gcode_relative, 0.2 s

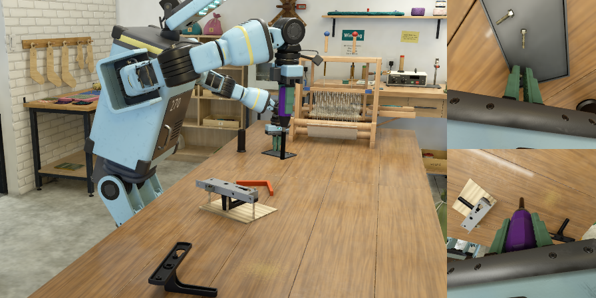R 532 -349 403, 0 0 -100, 50 -86 0, 34. L 361 721 20, 0 -1 -100, -86 -50 0, 8. Base. Camera 706 -1750 637, -24 94 -24, 97 24 1

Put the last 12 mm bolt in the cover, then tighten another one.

T1 G91 G1 X0.0 Y0.0 Z0.0 A0.0 B0.0 C0.0 S0.0
T2 G91 G1 X-1.0 Y-3.2 Z9.6 A0.0 B0.0 C0.0 S0.3
